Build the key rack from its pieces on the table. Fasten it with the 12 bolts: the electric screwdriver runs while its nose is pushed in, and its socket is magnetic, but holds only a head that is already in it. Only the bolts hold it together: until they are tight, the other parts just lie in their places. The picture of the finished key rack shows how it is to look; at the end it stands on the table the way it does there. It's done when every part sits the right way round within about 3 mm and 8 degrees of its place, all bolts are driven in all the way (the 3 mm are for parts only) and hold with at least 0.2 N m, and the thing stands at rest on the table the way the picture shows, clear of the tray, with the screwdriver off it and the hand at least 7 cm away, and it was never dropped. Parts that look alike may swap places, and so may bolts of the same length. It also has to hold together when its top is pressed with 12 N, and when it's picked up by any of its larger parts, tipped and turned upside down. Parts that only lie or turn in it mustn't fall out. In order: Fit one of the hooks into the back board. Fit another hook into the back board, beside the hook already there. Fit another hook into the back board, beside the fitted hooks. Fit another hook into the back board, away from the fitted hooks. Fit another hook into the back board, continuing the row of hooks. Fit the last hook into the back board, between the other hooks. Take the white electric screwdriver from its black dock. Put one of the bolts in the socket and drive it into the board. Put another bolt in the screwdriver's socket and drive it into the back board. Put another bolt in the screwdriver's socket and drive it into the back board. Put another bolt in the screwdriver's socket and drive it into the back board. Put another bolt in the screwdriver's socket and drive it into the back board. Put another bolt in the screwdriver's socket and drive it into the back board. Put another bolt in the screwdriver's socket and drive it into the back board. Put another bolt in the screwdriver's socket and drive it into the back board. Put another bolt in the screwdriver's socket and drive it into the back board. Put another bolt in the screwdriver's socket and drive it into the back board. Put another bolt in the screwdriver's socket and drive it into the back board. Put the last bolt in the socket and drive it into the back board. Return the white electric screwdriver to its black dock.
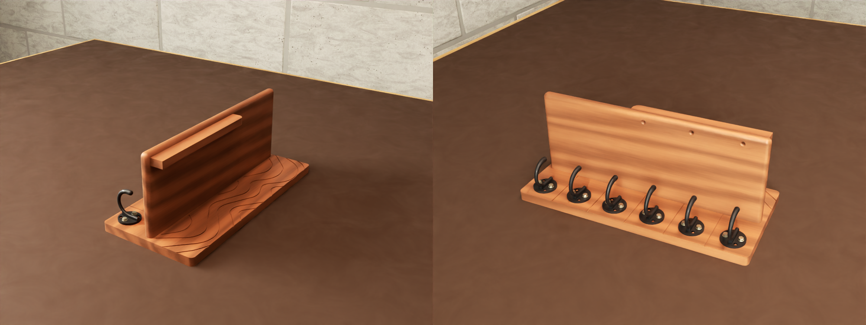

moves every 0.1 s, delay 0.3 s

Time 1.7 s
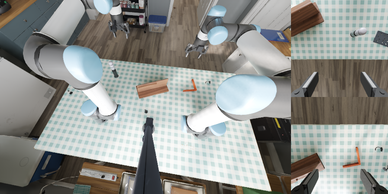C565 R596642400499600501599501484085 L458622432500600500401500516085

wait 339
R503501498 L501501497500502500500
R507502496500501500500 L503502492500504500500
R514503491500502500500 L506505485500507499500
R522505486500502500500 L509509477499510499500
R530509481500503500500 L512512468499515499500
R537512478500504500460 L515514461499518499500
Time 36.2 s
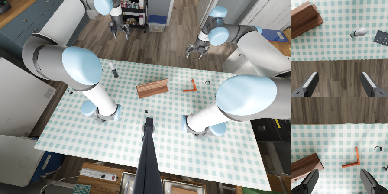C565 R598642398499600501599501483085 L459623429501600500402501520085

R541514477500505500460 L516516458500520499500
R541515476500505499460 L517518456500522498460
R541517476500504499477 L518520456499522498460
R543519474500504499500 L519521455499522498460
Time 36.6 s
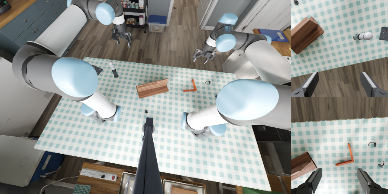C565 R612647389499600501598502478059 L464629415502600499410502543085

R542520474500505499500 L518521457499522498468
R542520474500505499500 L517521456499522497500
R541520475499505499500 L516521457500522497500
R542521476499505499500 L516522456500522497500
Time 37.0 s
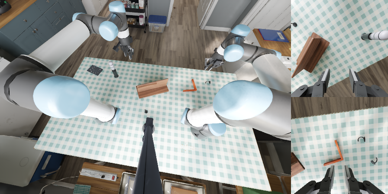C565 R630654378499600501596501471022 L472638395504600497429505570035

R542522477500505499500 L516523456500521498500
R543523477500505499500 L517523456500522497500
R538523479500504499500 L517524457500522497500
R532523482499503499500 L515525457500522497500
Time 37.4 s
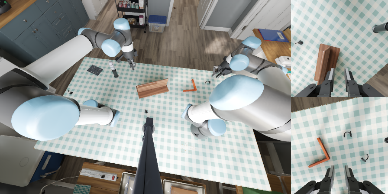C565 R648663367499600501593501464022 L479648376506600495456507590022

R525521487499503499500 L515526457500522497500
R516517491500502499500 L516526459501522497500
R509512495500501499500 L516527458501522496500
R504507498 L516527457500521496500
